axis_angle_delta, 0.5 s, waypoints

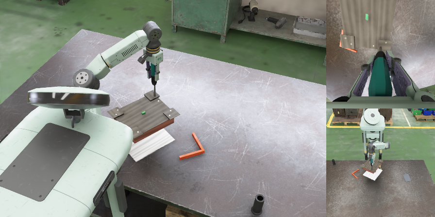R 752 -10 325, 0 0 -100, 42 91 0, 27. Base. Camera -530 -610 1448, 67 29 -69, 39 -92 -1

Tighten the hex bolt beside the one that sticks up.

position: 0.0 0.0 0.2; rotation: -0.42 0.91 -0.01 0.2; gripper: 0.0
base: 0.0 0.0 0.0
